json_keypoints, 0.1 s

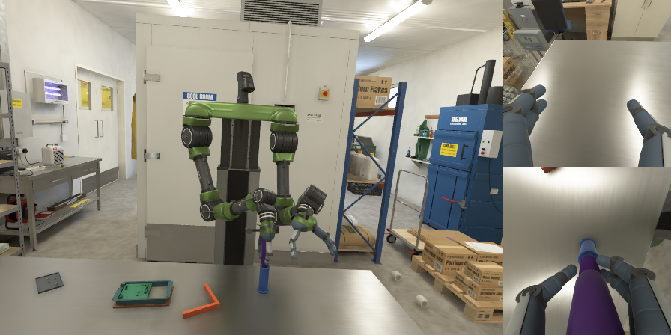R 477 123 905, 0 0 -100, -99 -17 0, 28, tips 0 -23 146, 12 22 147, -12 22 147. L 633 266 1013, 78 16 -60, 9 -99 -14, 118, tips 0 68 145, 12 -67 146, -12 -67 147. Base. Camera 1473 0 1433, -98 5 -17, 4 100 6
{"right": {"points": [477.2, 123.5, 1025.2, 500.8, 127.6, 905.2, 453.3, 119.4, 905.3], "thumb": [0.0, -23.2, 145.6], "index": [11.5, 21.7, 146.9], "middle": [-11.5, 22.5, 147.2]}, "left": {"points": [538.9, 246.7, 1085.0, 639.1, 197.6, 1003.2, 626.3, 333.7, 1022.1], "thumb": [0.0, 68.1, 145.4], "index": [11.5, -67.1, 146.2], "middle": [-11.5, -66.9, 146.8]}, "base": [0.0, 0.0, 0.000]}

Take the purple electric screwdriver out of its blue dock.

{"right": {"points": [477.2, 123.5, 1025.3, 497.2, 127.0, 905.3, 457.0, 120.0, 905.3], "thumb": [0.0, -18.2, 145.6], "index": [11.5, 15.9, 146.9], "middle": [-11.5, 21.9, 147.1]}, "left": {"points": [538.9, 246.9, 1085.0, 639.1, 197.8, 1003.2, 626.3, 333.7, 1022.1], "thumb": [0.0, 67.9, 145.4], "index": [11.5, -66.4, 146.3], "middle": [-11.5, -66.2, 146.5]}}
